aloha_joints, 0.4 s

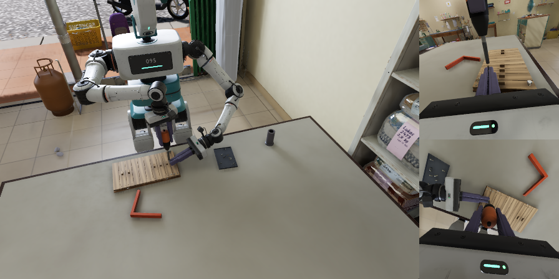R joints 92 11 -85 81 -89 95 -127, 476 -4 961, 0 0 -100, 29 -96 0, 38. L joints 29 39 -57 87 -49 36 -94, 473 9 817, 23 -94 -24, -97 -24 0, 2. Torso joints 357. Base. Camera 1398 -36 1761, -73 18 -66, 26 97 -2
[0.502, 0.680, -0.992, 1.514, -0.851, 0.626, -1.642, 0.01, 1.603, 0.186, -1.490, 1.415, -1.554, 1.661, -2.208, 0.29, 0.357, 0.000, 0.000, 0.000]

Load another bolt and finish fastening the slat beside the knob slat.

[0.503, 0.681, -0.993, 1.516, -0.851, 0.625, -1.641, 0.00, 1.588, 0.184, -1.499, 1.416, -1.567, 1.647, -2.206, 0.22, 0.357, 0.000, 0.000, 0.000]
